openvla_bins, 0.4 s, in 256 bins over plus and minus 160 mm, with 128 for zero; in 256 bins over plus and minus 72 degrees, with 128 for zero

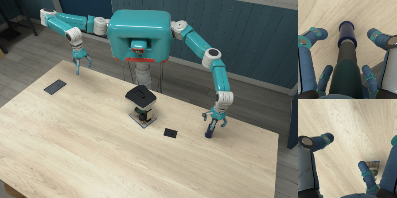R -418 -216 1257, 1 67 74, 99 7 -7, 61, tips 0 -37 124, 96 0 109, 0 38 123, -96 0 109. L 375 136 1141, -1 66 75, -90 -33 29, 83, tips 0 49 123, 48 0 123, 0 -48 123, -48 0 123. Base. Camera 1079, -1 -67 -74

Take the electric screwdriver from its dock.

128 128 128 128 128 128 124 128 128 128 128 128 128 128 128 128 128 128 128 128 128 128 128 128 128 159 128 124 128 125 128 128 128 131 128 131 128 128 128 128 128
